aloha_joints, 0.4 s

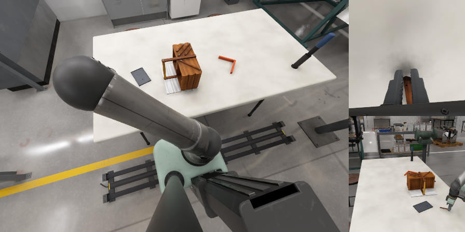R joints -67 43 -38 105 32 42 59, 449 305 24, 4 -4 -100, 73 69 0, 11. Torso joints 434. Base. Camera -11 133 662, 39 -11 -91, -28 -96 0
[-1.164, 0.749, -0.658, 1.838, 0.560, 0.740, 1.034, 0.10, 0.434, 0.000, 0.000, 0.000]

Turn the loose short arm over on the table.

[-1.100, 0.757, -0.602, 1.832, 0.607, 0.743, 0.978, 0.20, 0.434, 0.000, 0.000, 0.000]
